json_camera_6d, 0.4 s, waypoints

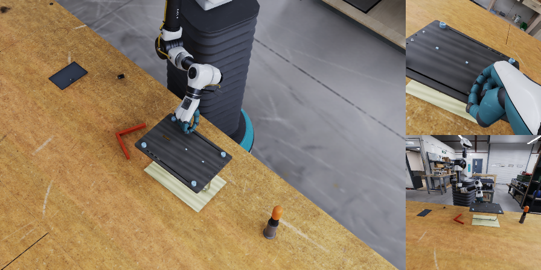R -42 -15 1879, 13 72 69, -64 59 -49, 0, tips 18 40 106, 20 52 108, 7 44 68, -10 41 61, -21 40 55. Base. Camera 1703, 5 -58 -81
{"arm": {"position": [-0.042, -0.015, 1.879], "rotation": [0.752, 0.376, -0.541, -0.645, 0.588, -0.488], "gripper": 0.000, "thumb": [0.018, 0.040, 0.106], "index": [0.020, 0.052, 0.108], "middle": [0.007, 0.044, 0.068], "ring": [-0.010, 0.041, 0.061], "little": [-0.021, 0.040, 0.055]}, "base": [0.000, 0.000, 0.000]}

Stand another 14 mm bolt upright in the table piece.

{"arm": {"position": [-0.041, -0.012, 1.884], "rotation": [0.753, 0.376, -0.541, -0.645, 0.588, -0.488], "gripper": 0.000, "thumb": [0.019, 0.042, 0.105], "index": [0.020, 0.050, 0.106], "middle": [0.007, 0.044, 0.069], "ring": [-0.010, 0.041, 0.061], "little": [-0.021, 0.040, 0.055]}, "base": [0.000, 0.000, 0.000]}
